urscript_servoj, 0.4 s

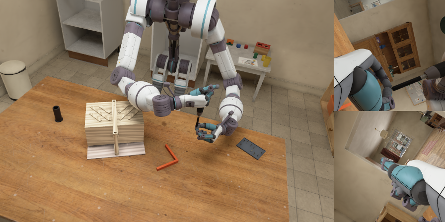R joints 67 -2 -49 75 126 -66 18, 549 342 440, -91 40 10, 41 91 8, 0, tips 85 117 98, 32 52 84, 7 45 70. L joints 9 31 7 100 135 -38 1, 624 314 226, 26 -93 26, -96 -26 2, 0, tips 24 -50 133, 28 -65 135, 9 -56 82. Torso joints 515. Base. Camera 1587 381 1150, -74 -17 -65, -29 95 8
servoj([1.1721, -0.0280, -0.8636, 1.3169, 2.2064, -1.1564, 0.3079]) # right
rq_move(255) # right
set_thumb([0.085, 0.117, 0.098]) # right
set_index([0.032, 0.052, 0.084]) # right
set_middle([0.007, 0.045, 0.070]) # right
servoj([0.1521, 0.5352, 0.1260, 1.7524, 2.3616, -0.6612, 0.0138]) # left
rq_move(255) # left
set_thumb([0.024, -0.050, 0.133]) # left
set_index([0.028, -0.065, 0.135]) # left
set_middle([0.009, -0.056, 0.082]) # left
set_torso([0.515])
set_base([0.000, 0.000, 0.0000])

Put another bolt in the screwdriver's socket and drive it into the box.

servoj([1.1309, 0.0091, -0.8695, 1.4242, 2.1192, -0.9839, 0.3546]) # right
set_thumb([0.084, 0.117, 0.099]) # right
set_index([0.032, 0.053, 0.080]) # right
set_middle([0.007, 0.049, 0.068]) # right
servoj([0.1045, 0.7046, 0.0583, 1.8344, 2.2881, -0.5126, 0.1663]) # left
set_thumb([0.025, -0.054, 0.131]) # left
set_index([0.028, -0.064, 0.135]) # left
set_base([0.000, 0.000, 0.0001])
